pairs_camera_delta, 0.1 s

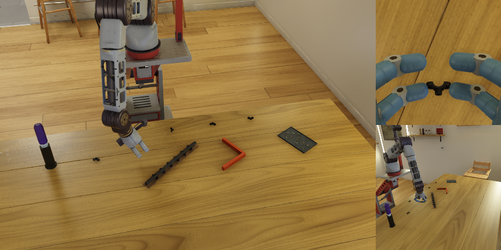R -203 101 1555, 23 51 83, 60 60 -53, 22, tips 18 -19 131, 18 19 131, -18 19 131, -18 -20 131. Base. Camera 1125, 1 -76 -64

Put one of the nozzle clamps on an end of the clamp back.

position x=+29 y=+29 z=-30 rotation rx=-8.5 ry=-12.6 rz=+1.7 thumb thumb_x=+0 thumb_y=+0 thumb_z=+0 index index_x=+0 index_y=+0 index_z=+0 middle middle_x=+0 middle_y=-7 middle_z=-3 ring ring_x=+0 ring_y=+6 ring_z=-3
